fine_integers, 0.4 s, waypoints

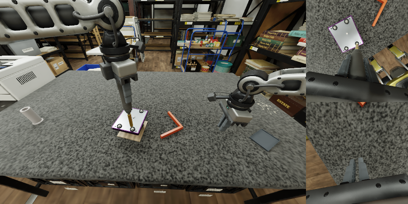R 388 -300 111, 0 0 -100, 99 -16 0, 9. L 404 80 265, 0 0 -100, -81 -58 0, 32. Base. Camera 126 -2 468, 77 -2 -64, -3 -100 0
38757,-30026,11122,-23941,-20281,-24,947,40441,7988,26518,27946,-14328,-5,3158,0,0,0

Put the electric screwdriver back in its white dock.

38759,-30021,12016,-23935,-20288,-15,973,40440,7993,27704,27870,-14540,3,20,-2,0,-1
